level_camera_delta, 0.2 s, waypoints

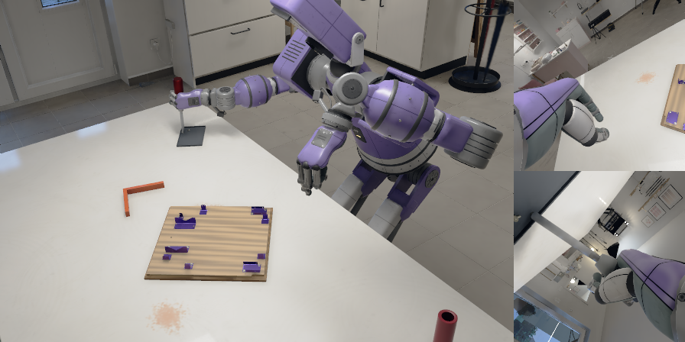R -369 834 1836, -68 -6 73, -73 5 -68, 0, tips 35 64 102, 20 41 64, 6 40 64, -10 38 59. L 85 664 947, 0 100 0, 68 0 73, 5, tips 15 -32 124, 15 -62 125, 7 -44 74, -10 -41 66. Base. Camera 983, -3 55 84, 100 6 0

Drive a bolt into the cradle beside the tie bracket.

R504500519501521500500t500500500i501507494m499507495r500502498 L499500500500500500501t500501500m500500500r500500500 B500500500
